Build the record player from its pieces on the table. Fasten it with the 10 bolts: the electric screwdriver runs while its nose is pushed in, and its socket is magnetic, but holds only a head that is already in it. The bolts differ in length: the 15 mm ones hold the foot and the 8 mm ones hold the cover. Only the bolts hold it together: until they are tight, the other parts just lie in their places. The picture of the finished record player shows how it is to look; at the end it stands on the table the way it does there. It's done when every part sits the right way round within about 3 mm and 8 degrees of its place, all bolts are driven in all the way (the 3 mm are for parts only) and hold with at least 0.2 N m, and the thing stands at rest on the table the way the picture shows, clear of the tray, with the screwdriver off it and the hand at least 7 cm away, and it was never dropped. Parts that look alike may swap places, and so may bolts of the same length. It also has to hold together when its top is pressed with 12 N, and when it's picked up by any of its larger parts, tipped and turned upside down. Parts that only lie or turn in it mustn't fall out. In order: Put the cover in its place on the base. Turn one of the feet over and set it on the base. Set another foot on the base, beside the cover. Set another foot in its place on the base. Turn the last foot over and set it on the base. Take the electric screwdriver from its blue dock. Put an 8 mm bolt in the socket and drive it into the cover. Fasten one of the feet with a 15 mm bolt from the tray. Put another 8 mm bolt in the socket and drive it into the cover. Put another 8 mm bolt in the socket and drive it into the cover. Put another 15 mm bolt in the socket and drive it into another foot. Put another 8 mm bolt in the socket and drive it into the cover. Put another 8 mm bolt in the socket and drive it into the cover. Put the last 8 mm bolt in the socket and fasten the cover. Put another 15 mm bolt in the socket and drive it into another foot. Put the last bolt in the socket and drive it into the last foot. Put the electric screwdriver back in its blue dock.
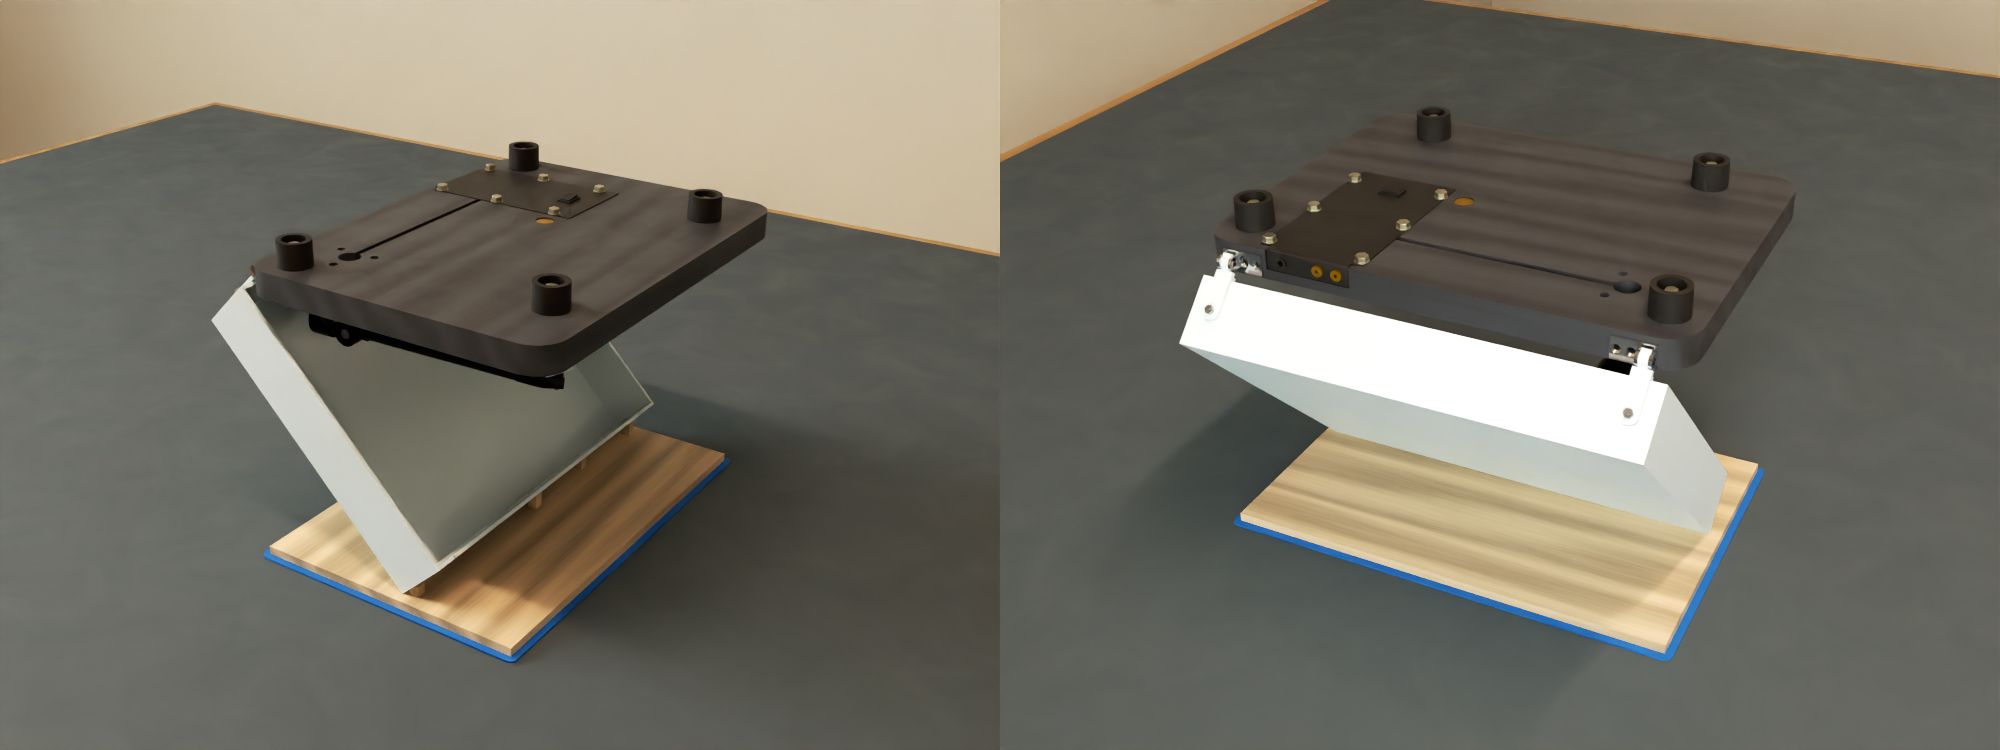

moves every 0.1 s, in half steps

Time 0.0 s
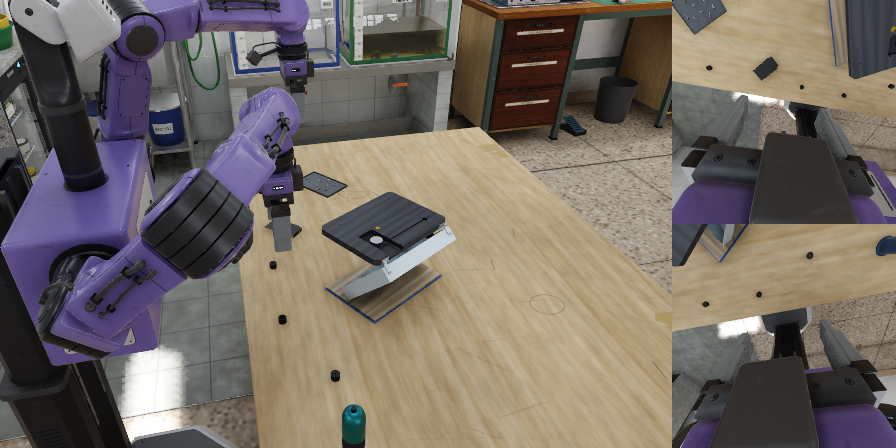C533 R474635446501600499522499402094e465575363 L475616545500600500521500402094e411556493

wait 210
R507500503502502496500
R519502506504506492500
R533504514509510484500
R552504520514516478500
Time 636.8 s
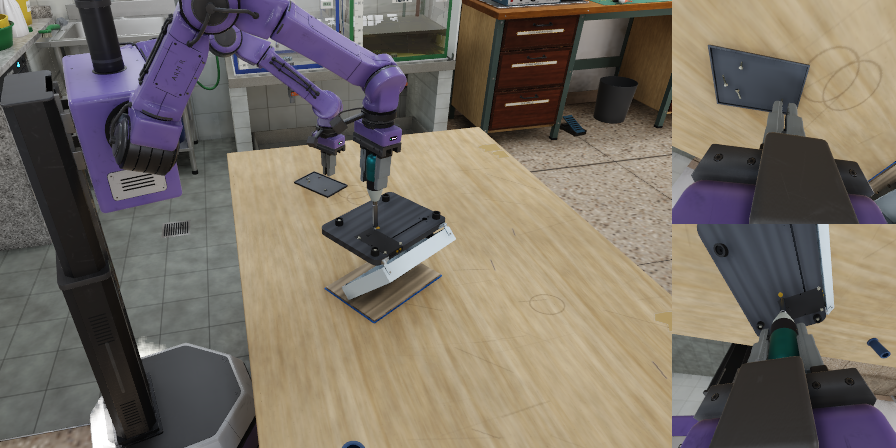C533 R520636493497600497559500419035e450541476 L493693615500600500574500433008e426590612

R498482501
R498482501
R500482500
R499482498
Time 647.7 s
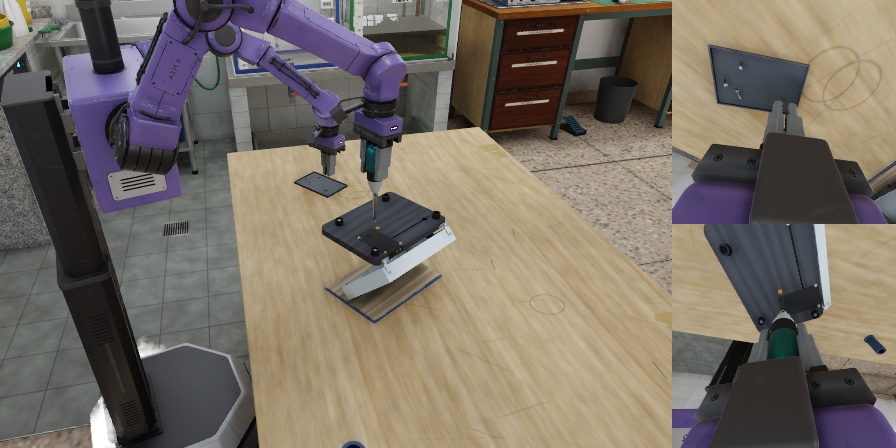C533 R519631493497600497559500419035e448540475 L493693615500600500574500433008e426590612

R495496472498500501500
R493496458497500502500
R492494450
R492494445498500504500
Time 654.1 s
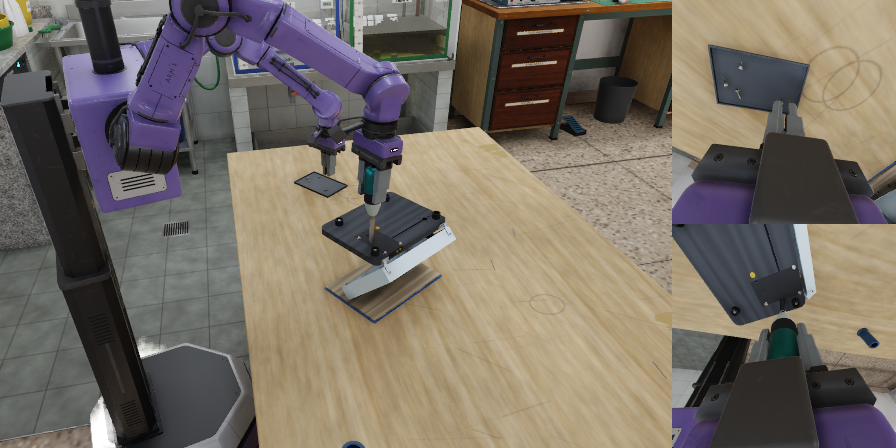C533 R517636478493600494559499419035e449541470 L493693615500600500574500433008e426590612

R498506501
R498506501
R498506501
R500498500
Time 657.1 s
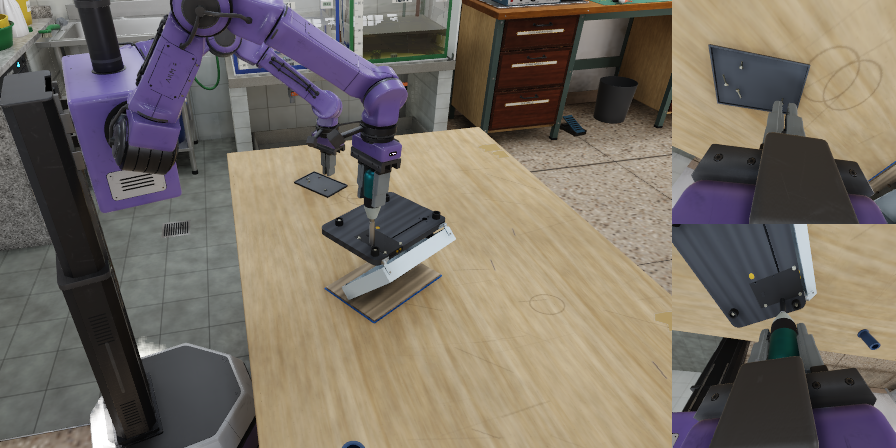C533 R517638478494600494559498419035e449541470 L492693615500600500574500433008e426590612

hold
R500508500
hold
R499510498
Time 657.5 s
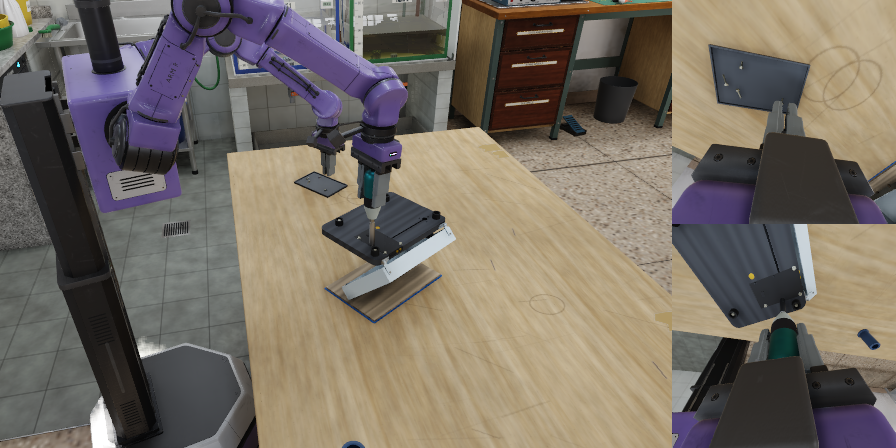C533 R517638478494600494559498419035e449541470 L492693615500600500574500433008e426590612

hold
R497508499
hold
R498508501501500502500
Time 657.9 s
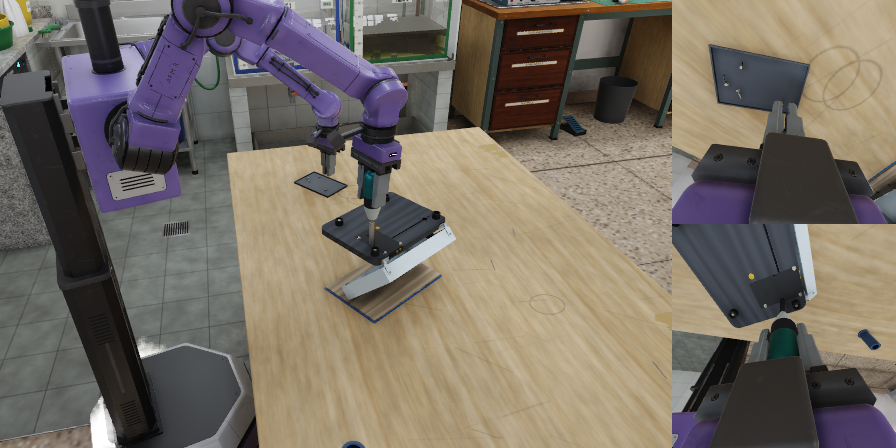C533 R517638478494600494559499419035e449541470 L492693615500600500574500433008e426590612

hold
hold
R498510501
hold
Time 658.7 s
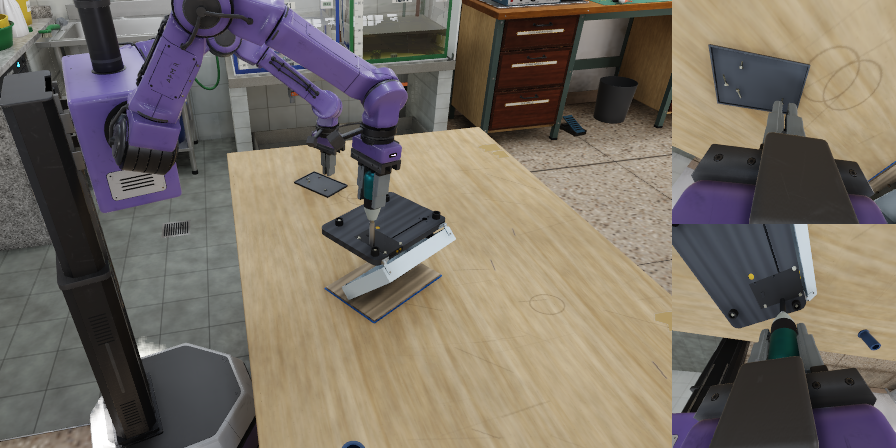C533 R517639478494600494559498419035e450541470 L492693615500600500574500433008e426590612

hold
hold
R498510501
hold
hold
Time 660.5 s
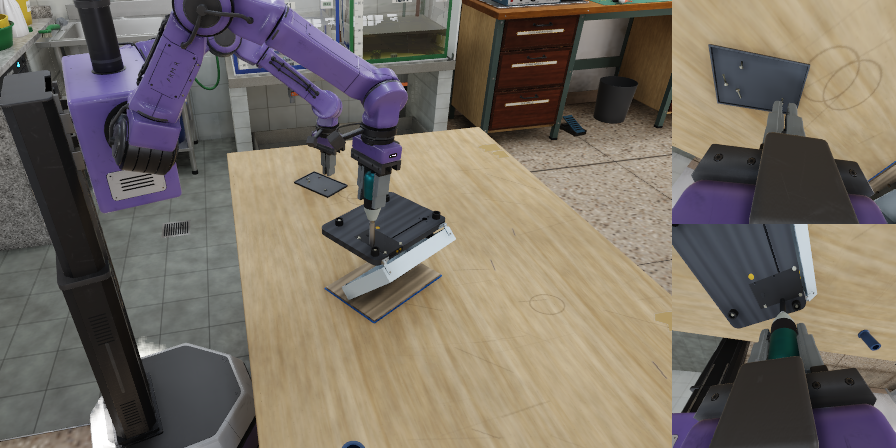C533 R517639478494600494559499419035e450541472 L492693615500600500574500433008e426590612

hold
hold
hold
hold
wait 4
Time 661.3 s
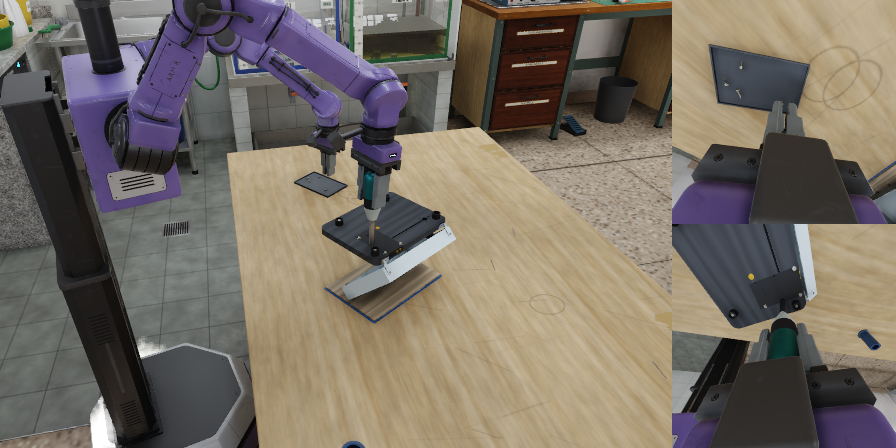C533 R517639478494600494559498419035e449541472 L492693615500600500574500433008e426590612

hold
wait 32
R497504499 L500506500
R497496499 L500512500500498500500
R497482499 L500522500500494500500
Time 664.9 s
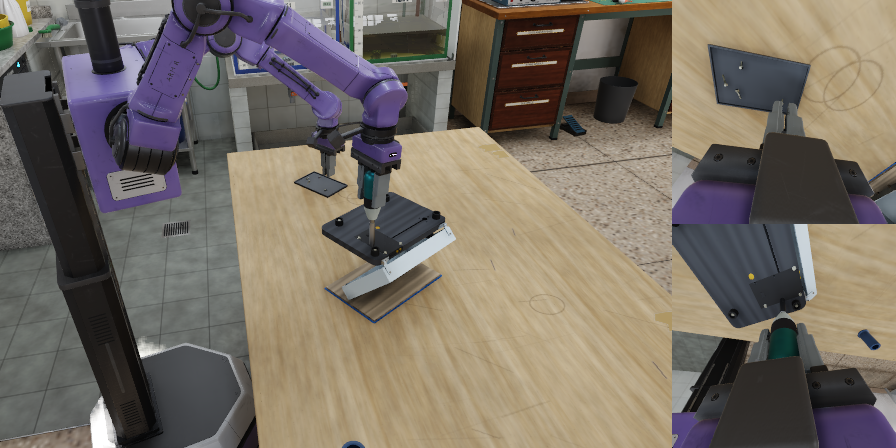C533 R517638478494600494559498419035e449541472 L492694615500600500575500433008e426590612

R498468501 L500532500500492500500
R498456501 L498540501500490500500
R498444501 L497544502500492500500
R498452501 L496544501500492500500
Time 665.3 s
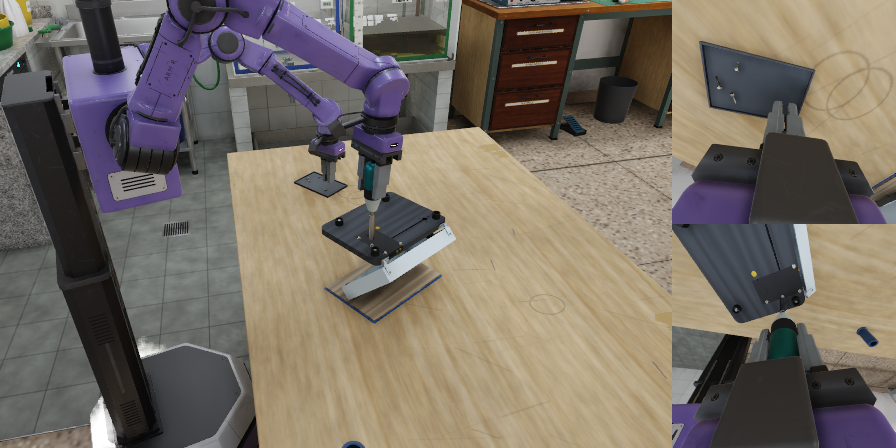C533 R517632478493600495559499419035e447540472 L492699615500600500578500437008e427594612

R498464501 L497536499
R500480500 L500528500
L500518500
hold
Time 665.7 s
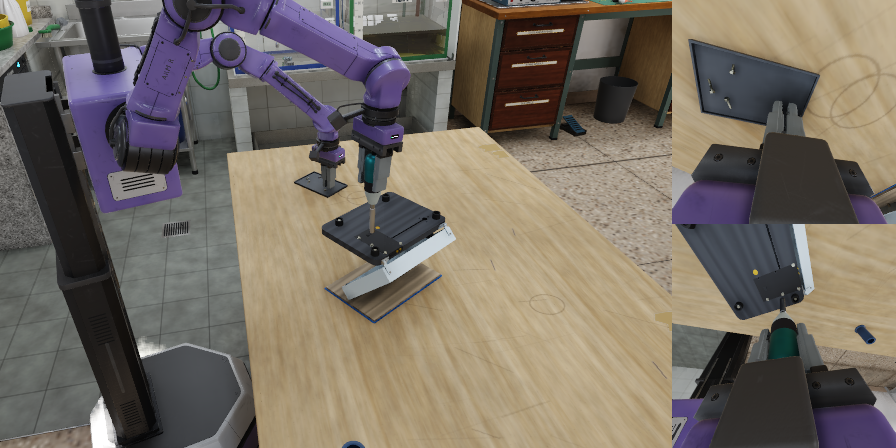C533 R517629478493600495559500419035e446539471 L492704615500600500579500438008e428598611

hold
hold
hold
hold
L500500500
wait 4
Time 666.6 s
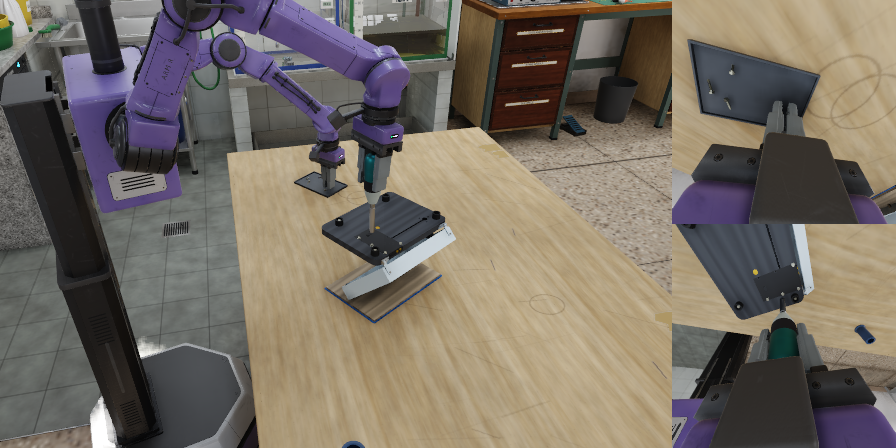C533 R517629478493600495559499419035e446539471 L492704615500600500579500438008e428598611

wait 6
L500500500500502500500
L500504500500510500500
L502508499500520500500
L499510498
L499510498
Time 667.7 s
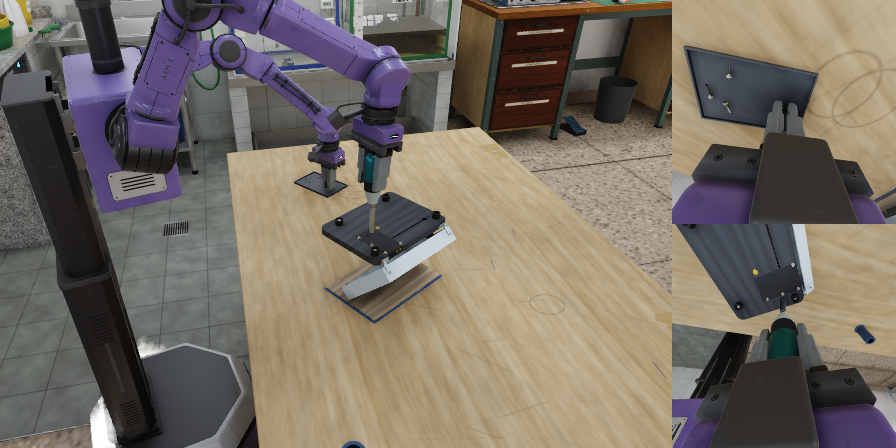C533 R517629478493600495559499419035e446539471 L492705615500600500574500433008e428600611

L500508500
L500506500
L500506500500502500500
L497506499
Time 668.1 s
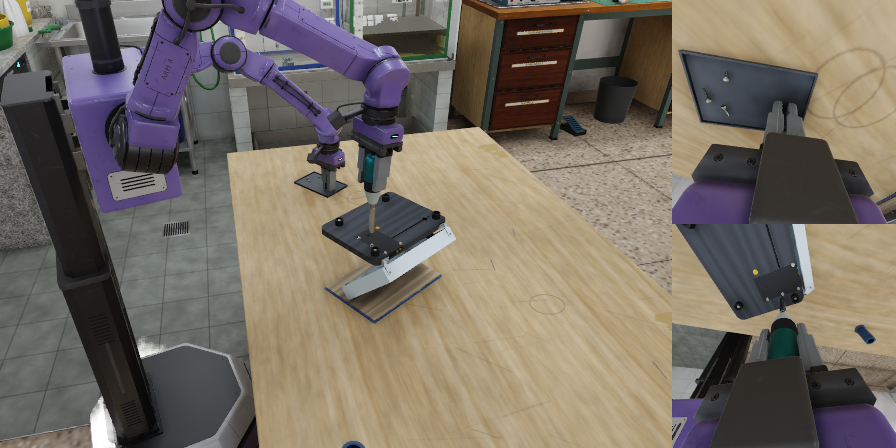C533 R517629478493600495559499419035e446539471 L492706615500600500573500432008e428601611

L500506500
L500506500
L500500500
hold
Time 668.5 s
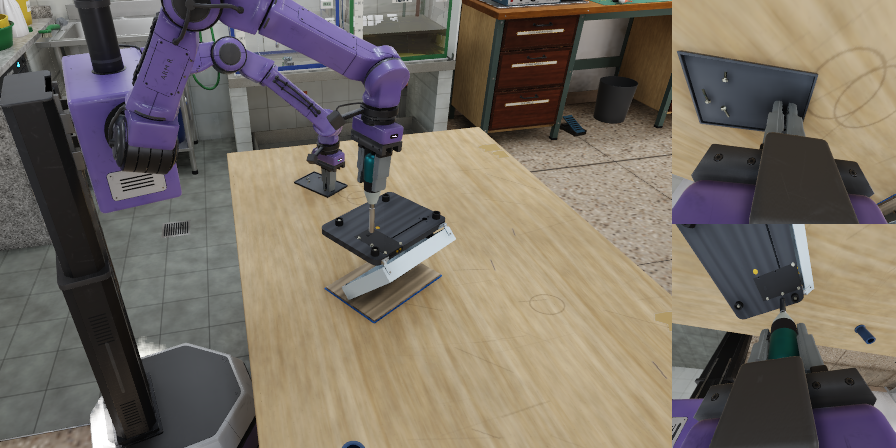C533 R517629478493600495559499419035e446539471 L492706615500600500572500431007e428601611

hold
hold
hold
hold
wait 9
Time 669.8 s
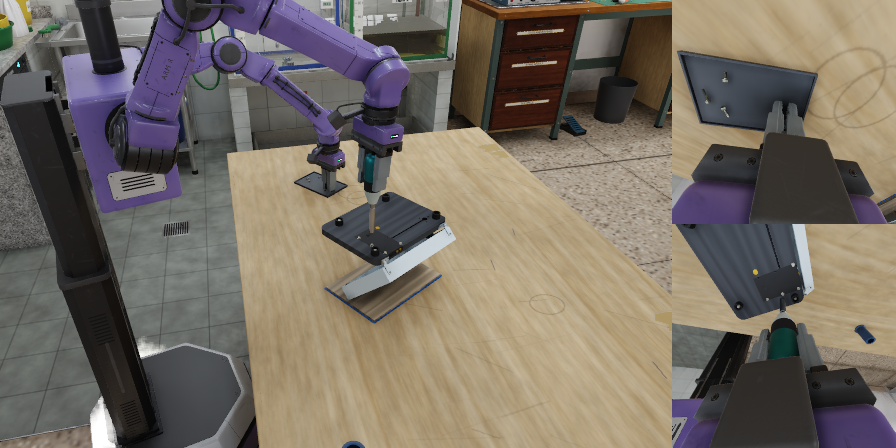C533 R517629478493600495559499419035e446539471 L492706615500600500572500431007e428601611

L498500501500500500493
hold
hold
hold
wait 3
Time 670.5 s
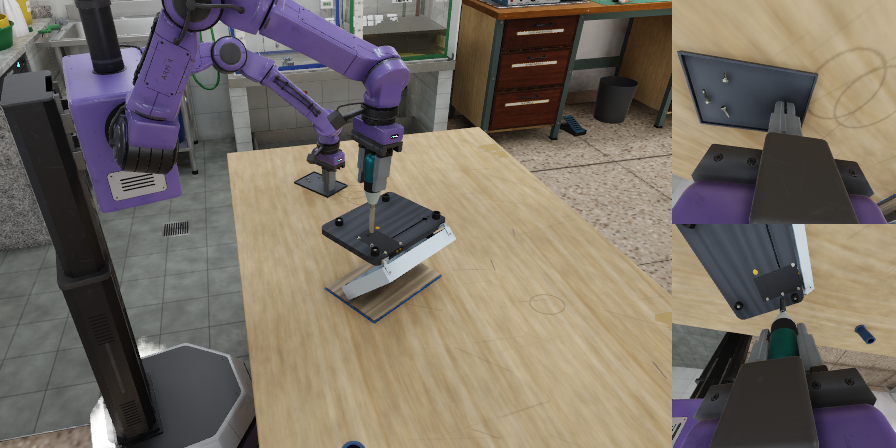C533 R517629478493600495559499419035e446539471 L492706615500600500572500431002e428601611

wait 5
R497496502 L499498498
R492496510 L499492498
R484494523 L499484498
R469490547 L496468498499496498500
R455484569 L490452492494492499500
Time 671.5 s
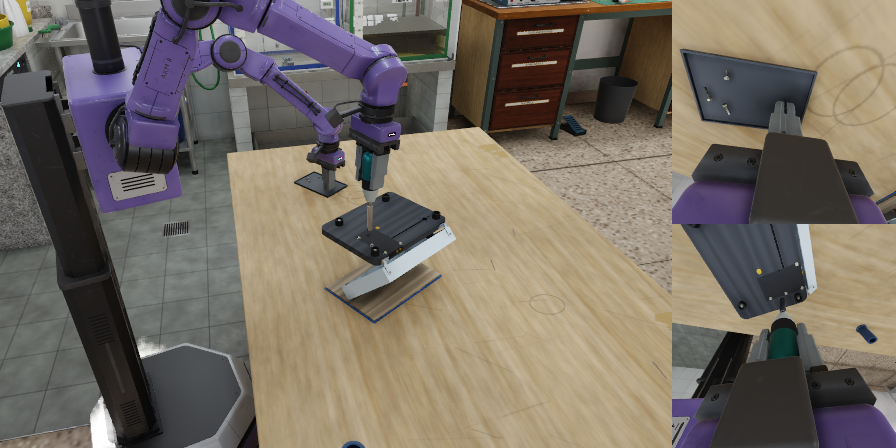C533 R516629481493600494559499419035e444538473 L492705615500600500573500431002e428599611

R440480594 L478438481487484499500
R430478611 L463426467477474499500
R424476619 L447418451466464499500
R424476622 L436414437454454500500
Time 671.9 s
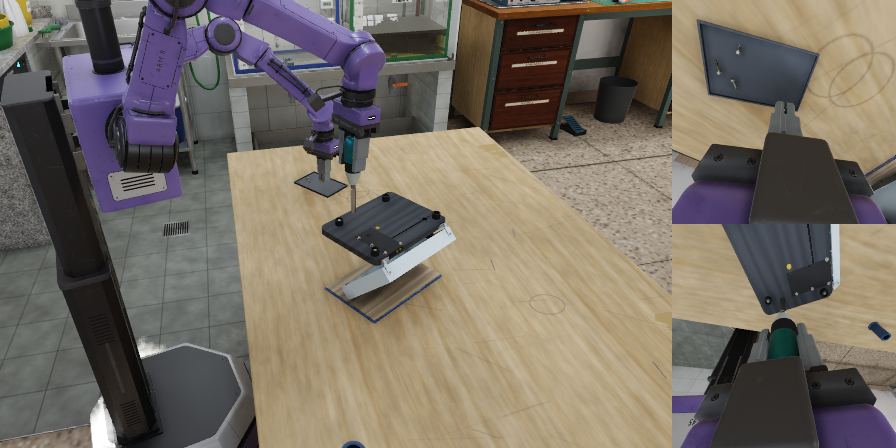C533 R507626496494600494559499419035e437536479 L488695611502600491580493440002e424587615

R424476622 L432412428443450502500
R424480619e464492525 L433414422436450505500
R425480617e490496482 L437416425431454506500
R426482616e504498471 L442418428431458508500
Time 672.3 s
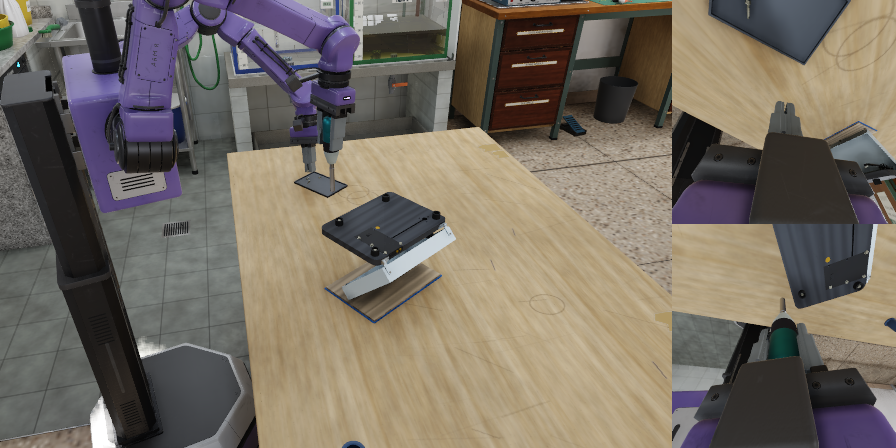C533 R495623514494600494559499419035e430534484 L478682600506593463592480466002e413577626

R426480616 L445420431427462511500
R427478617 L448418434424464513500
R427478620 L447420437421468515500
R424478622 L448420438419470516500
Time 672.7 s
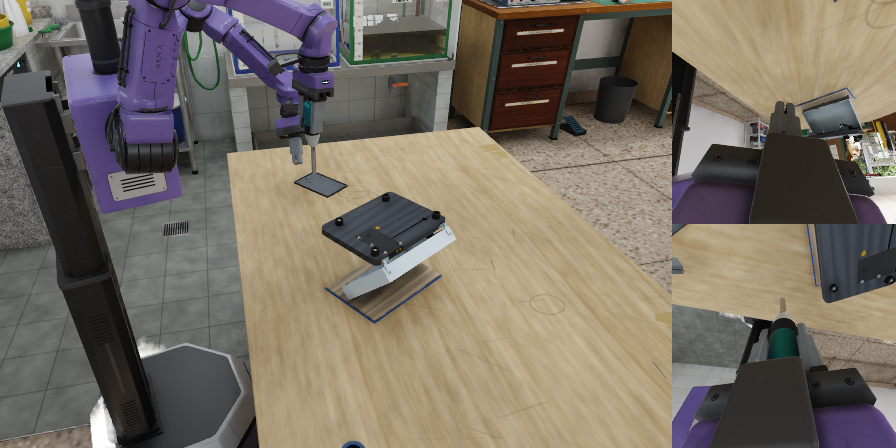C533 R485620532494600494559499419035e429534484 L470670590512574434597479493002e401578639

R424478622e497506538 L449422440419474519500
R424480622e518510526 L451424439420478521500e431570559
R424480619e541514518 L457430440426482519500
R426478618e549518522 L465440442436488517500
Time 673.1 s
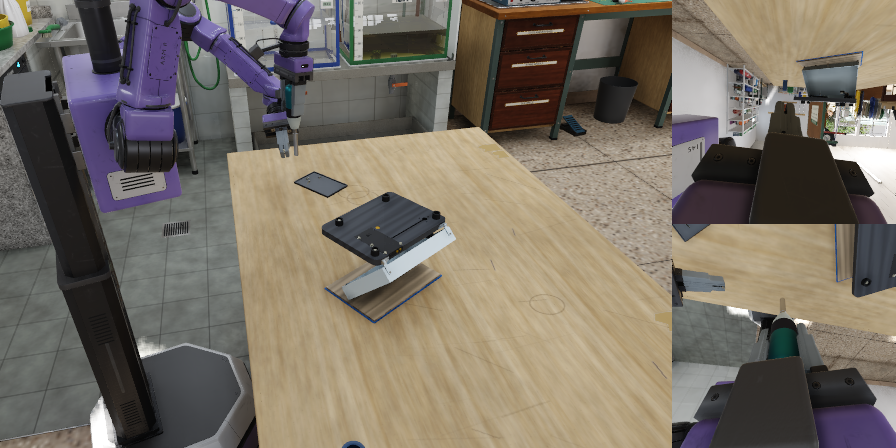C533 R473617550494600493559498419035e430535490 L463659581516543411599490513002e390587649

R430478613 L474454448450492512500
R436480602e525520541 L485470452467494508500
R449484581e520518537 L491484462479496505500
R463488559 L497492471
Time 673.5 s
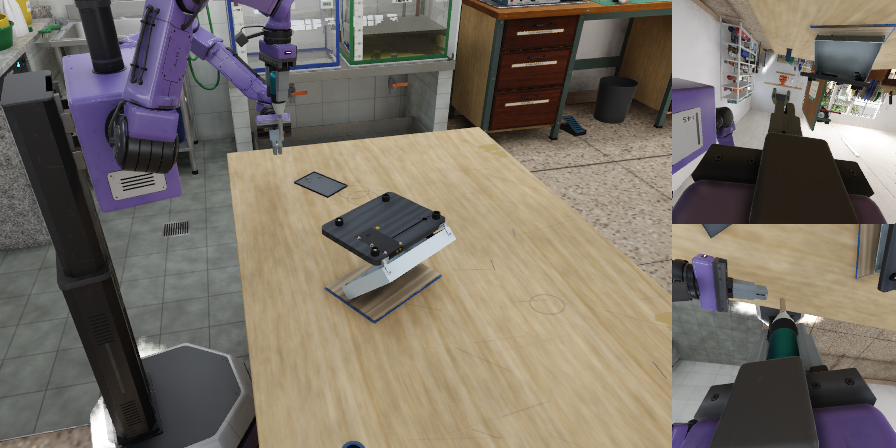C533 R463615566494600493559498419035e434538495 L459653574517524404598499518002e387593651

R479490533
R491494516 L500500490500500500500
L499500496
hold
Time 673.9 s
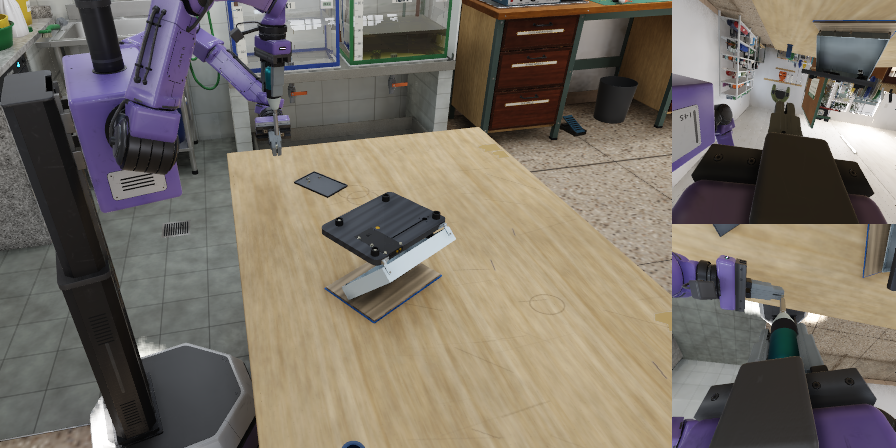C533 R461614571493600494559499419035e435539498 L460652572518522404598500518002e388593651

hold
hold
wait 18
R500502500
R499510498
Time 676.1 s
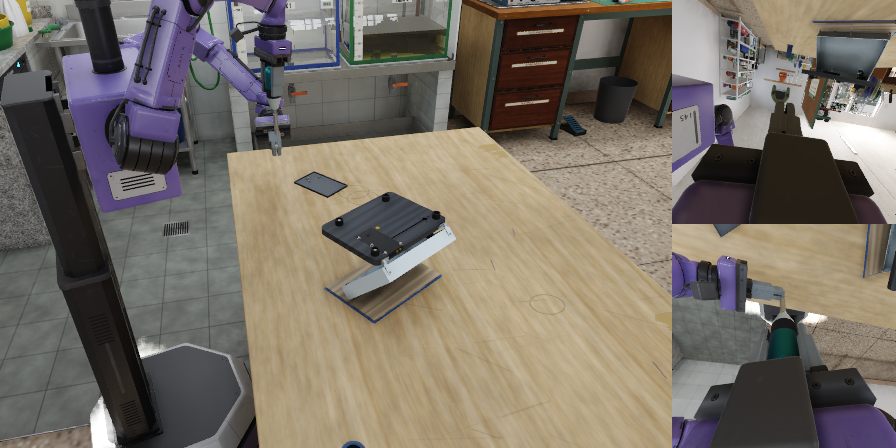C533 R461614571493600494559499419035e435539498 L459652572518522404598499518002e388593651

R498518497
R497524495
R497522495
R498516497
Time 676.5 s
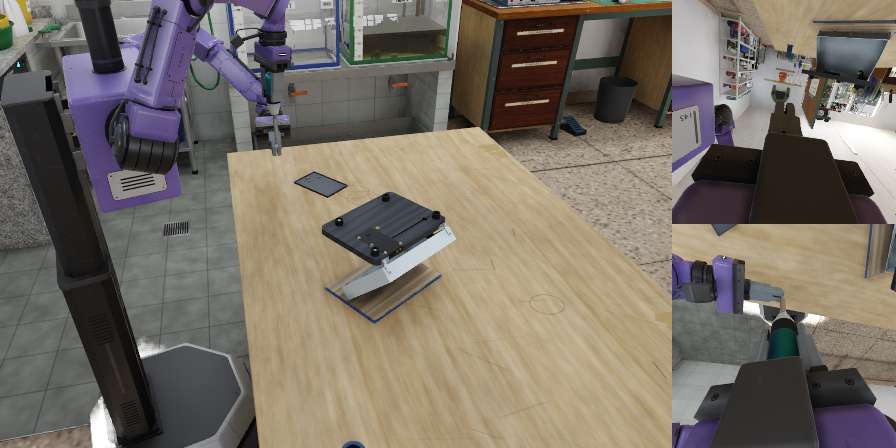C533 R460618570493600494559499419035e436539498 L459652572518522404598499518002e388593651

hold
hold
hold
hold
L500498500
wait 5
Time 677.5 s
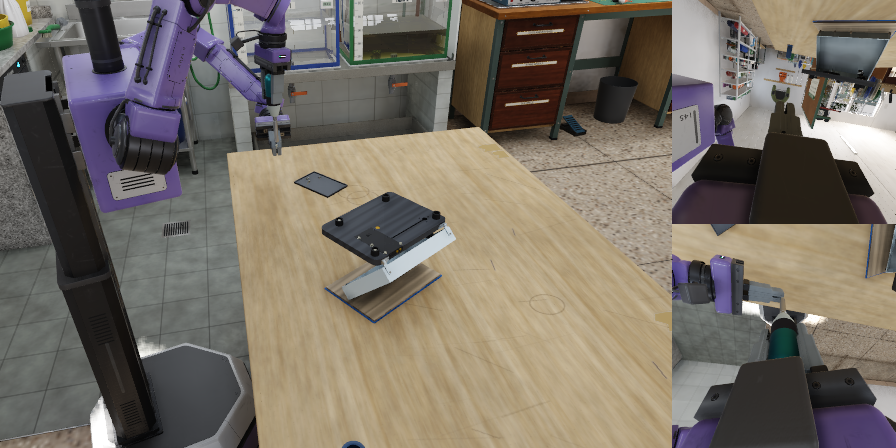C533 R460618570493600494559499419035e436539498 L460652572518522404598499518002e388593651

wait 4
R500502500
R500506500
R500508500
R502508499
R500506500
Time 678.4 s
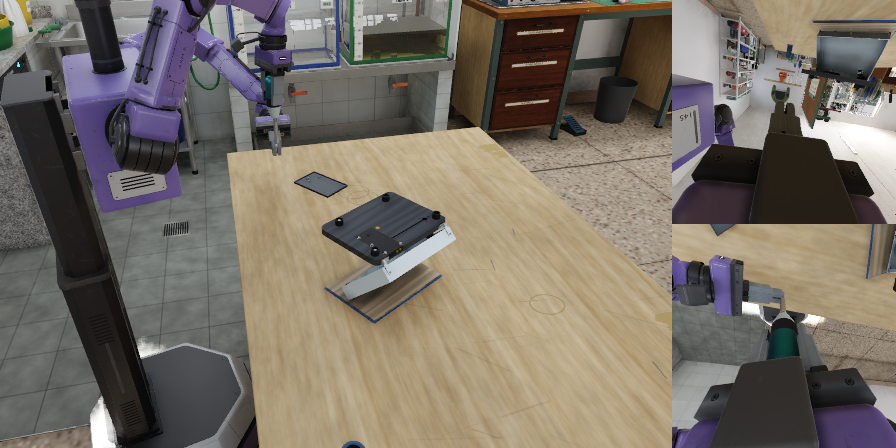C533 R460620570493600494559499419035e436540498 L460652572518522404598499518002e388593651

R500504500
R500504500
R500504500
R499504498
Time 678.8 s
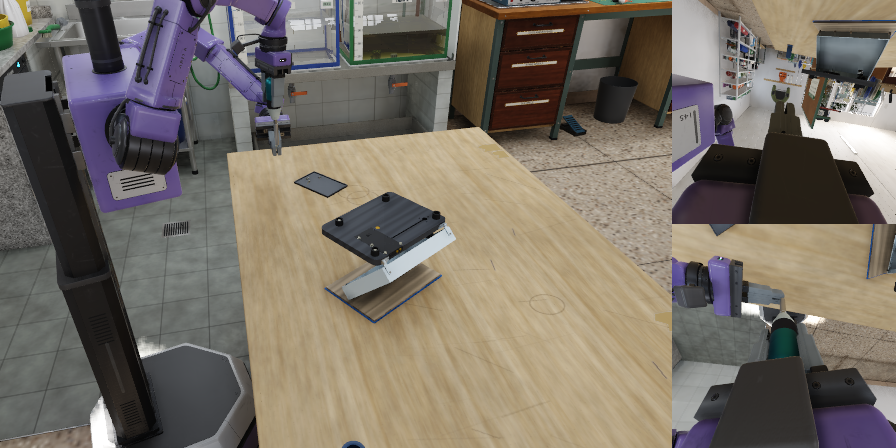C533 R460621570493600494559499419035e436540499 L459652572518522404598499518002e388593651

R499504498
R499498498
hold
hold
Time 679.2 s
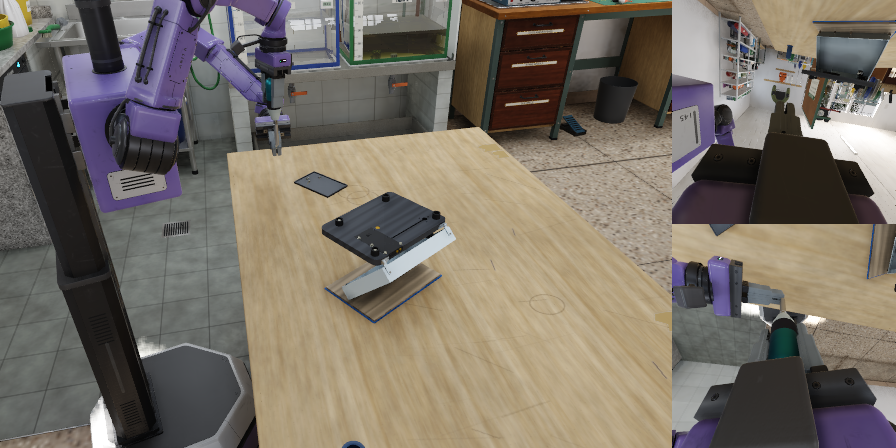C533 R460621570494600494559499419035e436540499 L459652572518523404598499518002e388593651

R500496500
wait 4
R498500501
R496500501
R494500502
R493500500
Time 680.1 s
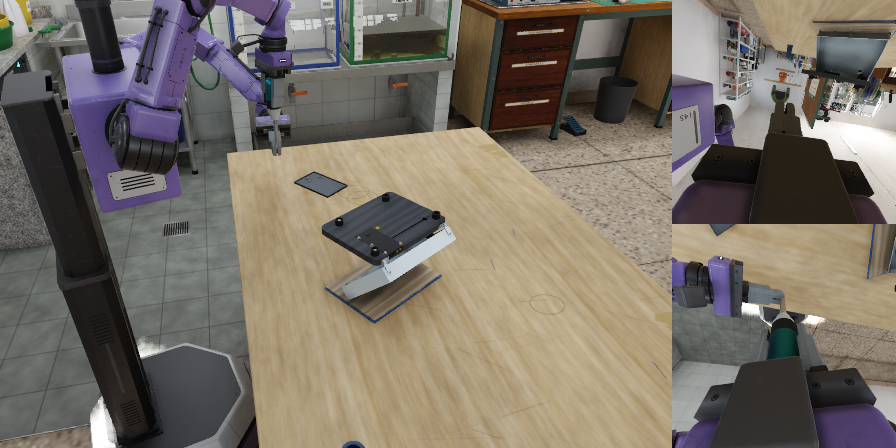C533 R460621570494600494559499419035e436540499 L459652572518522404598499518002e388593651

R493500497
R495500493
R502500492
R505500494
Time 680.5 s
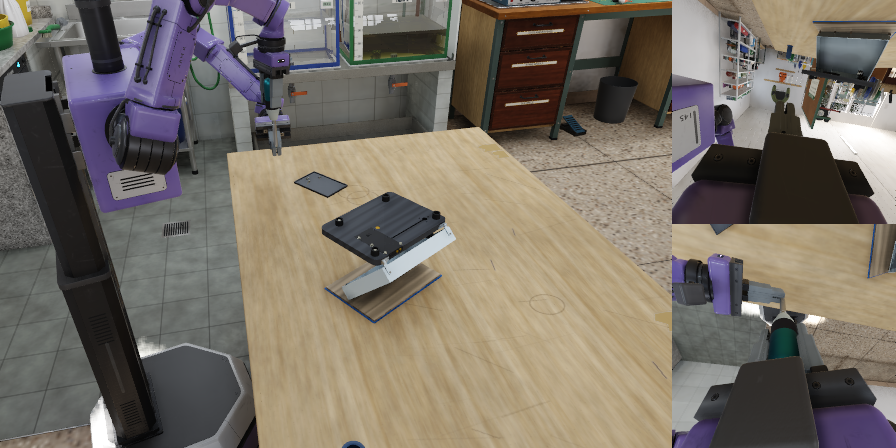C533 R459621570494600495559499419035e436539498 L459652572518523404598499518002e388593651

R508500497
R506500501
R502498503
R501498504
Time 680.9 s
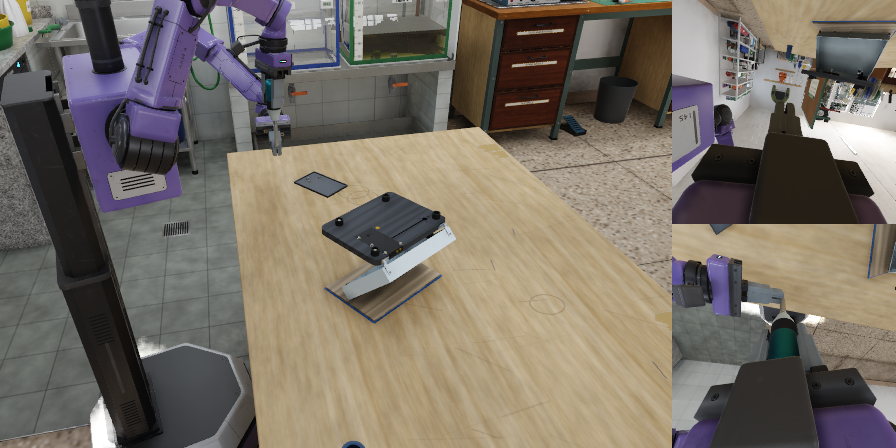C533 R460621570493600494559500419035e436540498 L460652572518523404598499518002e388593651

R498498504
R497500502
R497500499
R496500498
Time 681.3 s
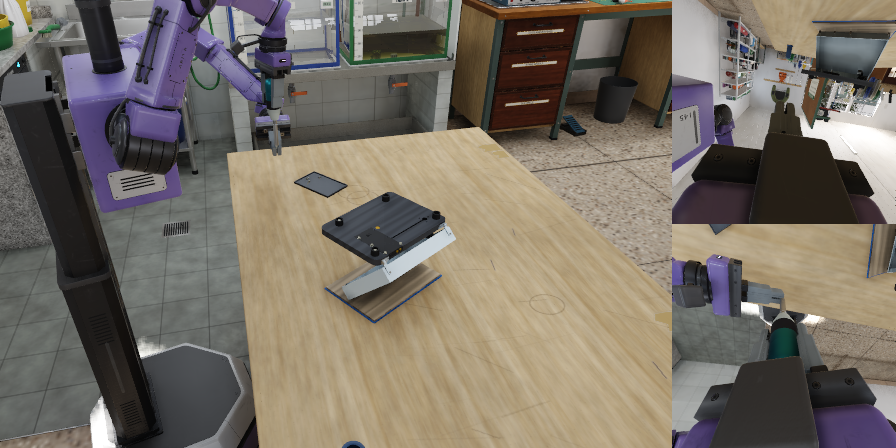C533 R460621570493600494559499419035e436540499 L460652572518523404598499518002e388593651

hold
R499498498500506500500
R500498500500522500500e505500497
R498500501501538502500e508500494
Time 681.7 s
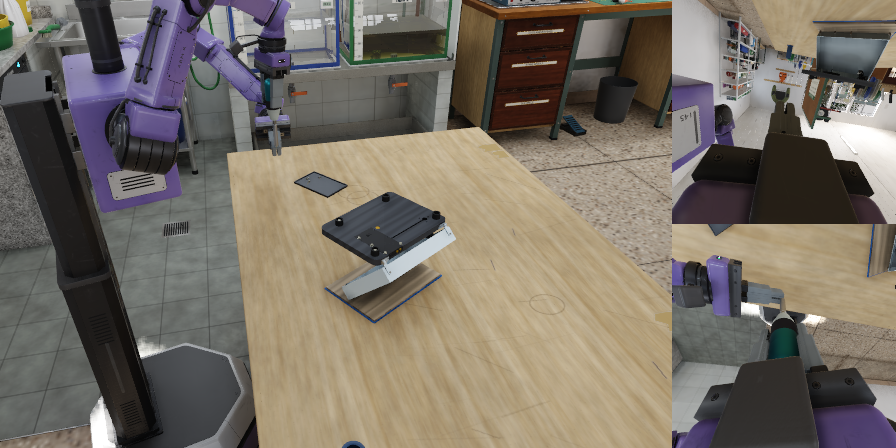C533 R460621570493600494556499417035e436540499 L459652572518523404598499518002e388593651

R499500503501548502500 L500498500
R498500501500552500500e499498496
R498500501500554500500e503500493
R497500502502550499500
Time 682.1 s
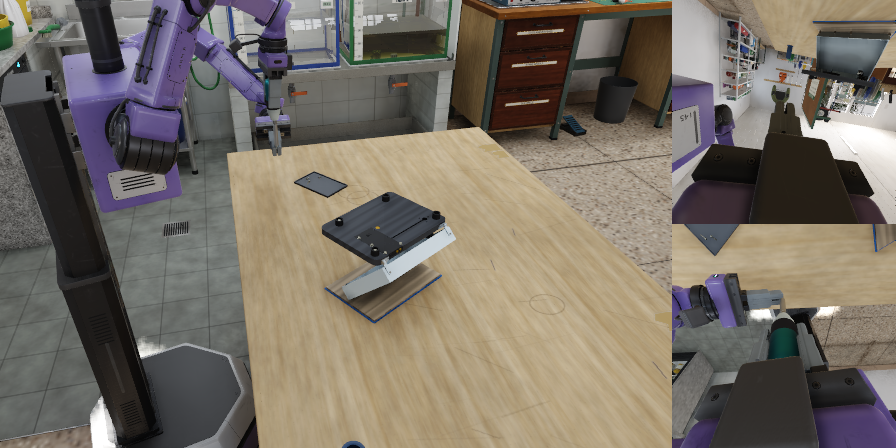C533 R460621570492600496533499406035e436539498 L459652572518523404598499518002e388593651

hold
hold
R500500500501508502500
hold
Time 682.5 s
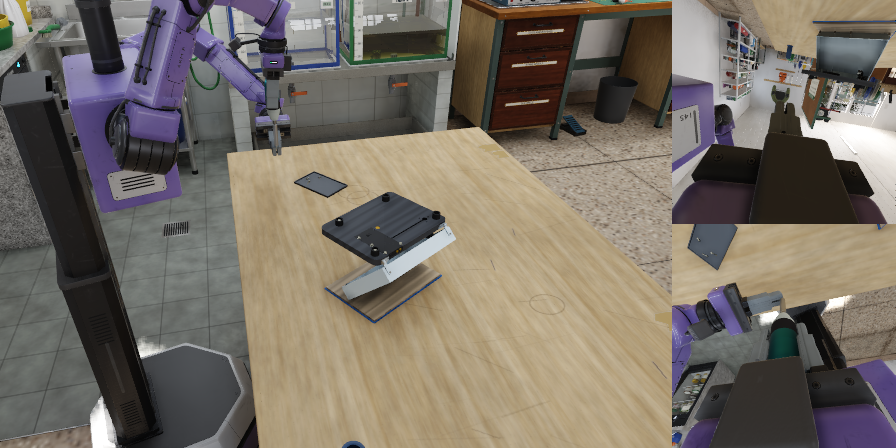C533 R459621570492600497519499402035e436539498 L459652572518523404598499518002e388593651

hold
hold
hold
R498498501500506500500
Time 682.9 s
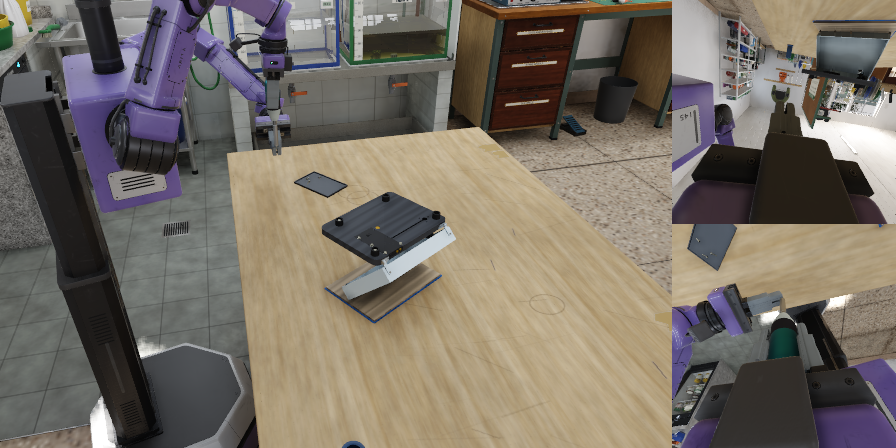C533 R460621570491600497518499402035e436539498 L459652572518522404598499518002e388593651

R498498501500522500500e498498497
R498498501500538500500e504498492
R498500501502548499500
R498500501503554501500
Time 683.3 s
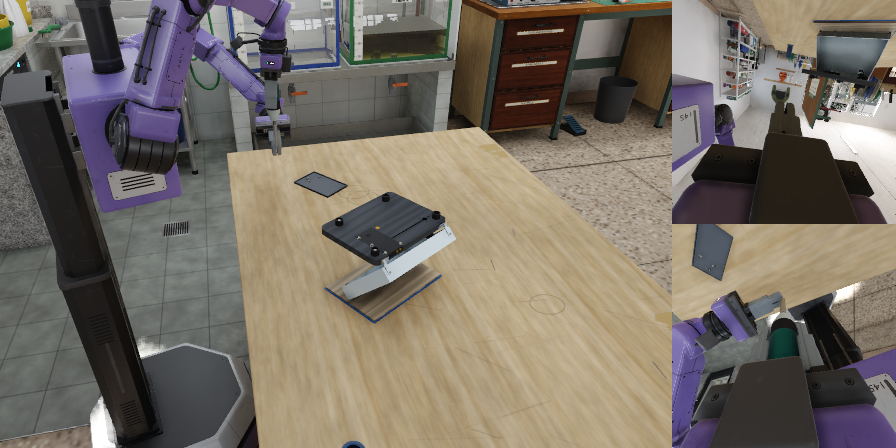C533 R459621571492600499500499400035e436539497 L459652572518522404598499518002e388593651

R498500501501554502500e497496492
R498498501501548502500e506498491
R498498501500532500500
hold
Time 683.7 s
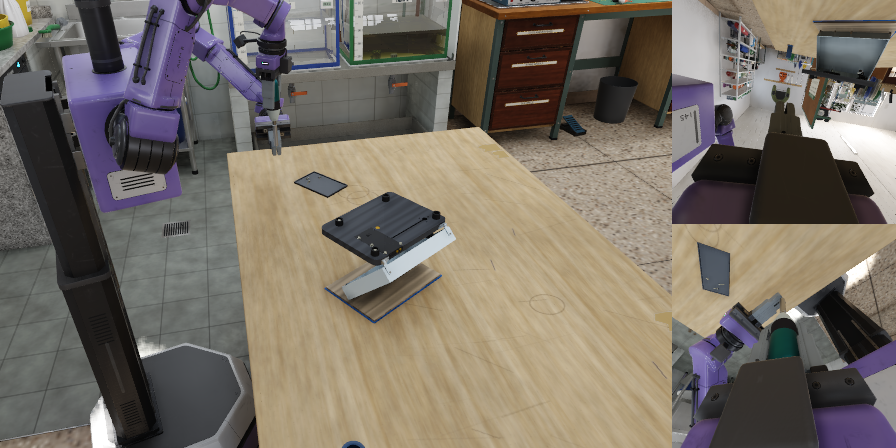C533 R459621571492600501477499403035e435539496 L459652572518522404598499518002e388593651

hold
R499498498
hold
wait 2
L500500500500500500514
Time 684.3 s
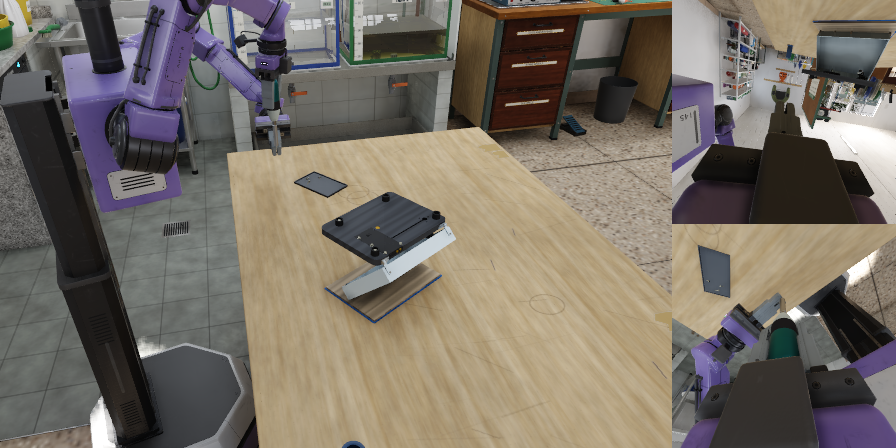C533 R459621571492600501475499403035e435538496 L459652572518522404598499518002e388593651

L500500500500500500508
hold
hold
R500494500
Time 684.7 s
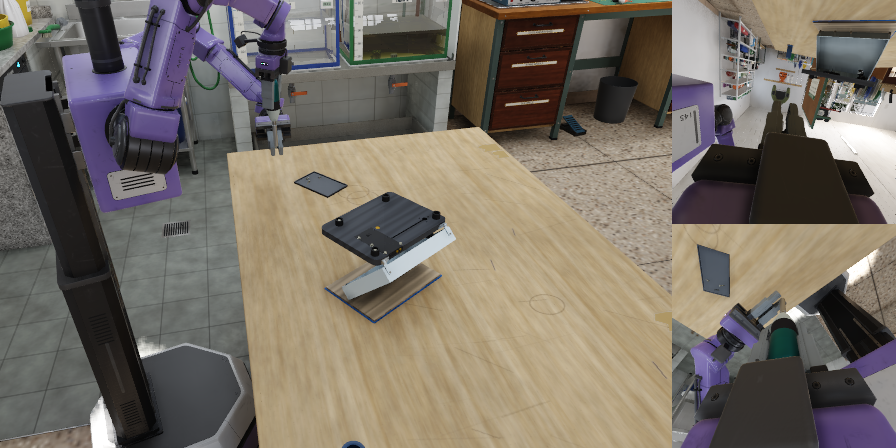C533 R459621571491600501475499403035e436538496 L460652572518522404598499518010e388593651

R499484498
R501474497
R501468497
R501470497
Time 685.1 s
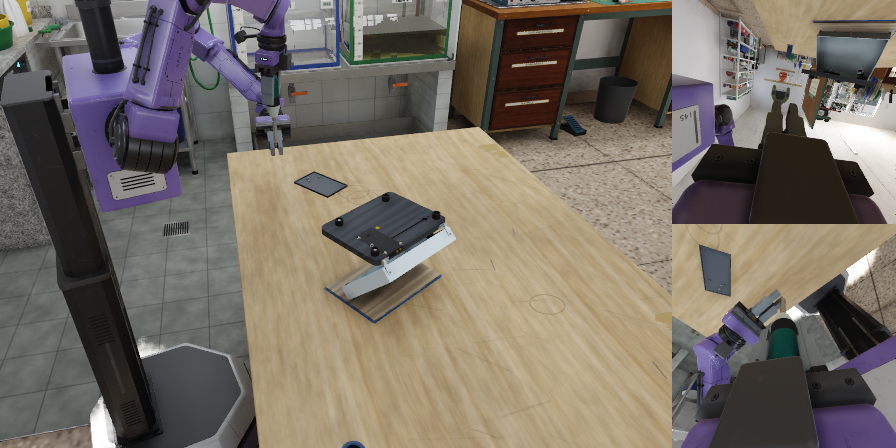C533 R459618571491600501475499403035e435538495 L459652572518522404598499518010e388593651

hold
hold
hold
hold
